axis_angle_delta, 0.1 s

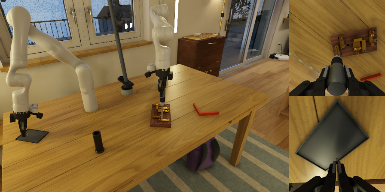R 152 -744 51, -1 -23 -97, 100 -7 1, 2. L 505 -44 228, 1 0 -100, -63 77 -1, 31. Camera 1186 -616 687, -73 49 -48, 57 82 -3

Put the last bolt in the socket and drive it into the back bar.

right position: 0.1 0.0 0.9; rotation: 1.00 -0.05 0.00 4.3; gripper: 0.1
left position: 0.0 0.0 -0.5; rotation: -0.13 -0.98 -0.16 0.1; gripper: 0.0
